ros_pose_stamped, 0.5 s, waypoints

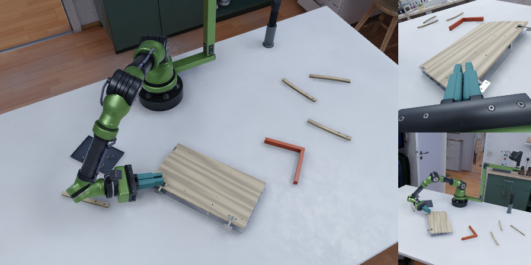R 360 -153 59, 16 96 -25, 98 -17 -3, 6. Camera 854 -260 967, -53 26 -81, 45 90 0
pose: {position: {x: 0.3604, y: -0.1529, z: 0.0594}, orientation: {x: -0.611, y: -0.501, z: -0.462, w: 0.403}}
gripper: {position: 0.0061}

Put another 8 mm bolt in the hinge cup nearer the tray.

pose: {position: {x: 0.3587, y: -0.1520, z: 0.0634}, orientation: {x: -0.612, y: -0.506, z: -0.460, w: 0.398}}
gripper: {position: 0.0000}
